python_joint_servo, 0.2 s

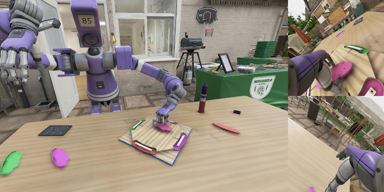R joints 131 35 -65 93 -112 99 -128, 584 -125 386, 0 0 -100, 100 0 0, 96, tips 15 -12 123, 21 106 124, 4 106 125, -13 107 122. L joints 26 66 -3 96 108 -62 -69, 434 343 32, 9 -15 -98, -45 88 -17, 29, tips 15 -17 111, 15 -78 113, 6 -45 63, -10 -43 56. Torso joints 370. Base. Camera 1048 123 464, -91 19 -36, 22 98 -3
right.servo_j([2.287, 0.603, -1.140, 1.620, -1.946, 1.731, -2.240])
right.gripper.move(0.096)
right.move_thumb(0.015, -0.012, 0.123)
right.move_index(0.021, 0.106, 0.124)
right.move_middle(0.004, 0.106, 0.125)
right.move_ring(-0.013, 0.107, 0.122)
left.servo_j([0.459, 1.150, -0.054, 1.680, 1.878, -1.083, -1.209])
left.gripper.move(0.029)
left.move_thumb(0.015, -0.017, 0.111)
left.move_index(0.015, -0.078, 0.113)
left.move_middle(0.006, -0.045, 0.063)
left.move_ring(-0.010, -0.043, 0.056)
torso.move(0.370)
base.move(0.000, 0.000, 0.000)

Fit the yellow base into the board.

right.servo_j([2.286, 0.603, -1.141, 1.620, -1.947, 1.731, -2.240])
left.servo_j([0.299, 1.170, 0.058, 1.730, 1.892, -0.966, -1.138])
left.gripper.move(0.014)
left.move_thumb(0.015, -0.028, 0.109)
left.move_index(0.017, -0.064, 0.108)
